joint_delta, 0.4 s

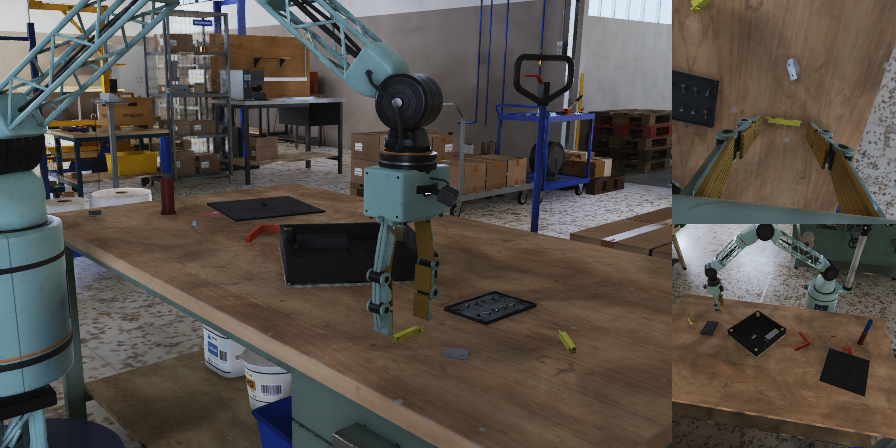R joints 65 52 76 0 52 20, 421 -851 41, 0 0 -100, -100 -9 0, 87. Torso joints 5. Base. Camera -318 -1577 419, 62 75 -22, 77 -63 0

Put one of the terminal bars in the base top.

R500506502500493500500
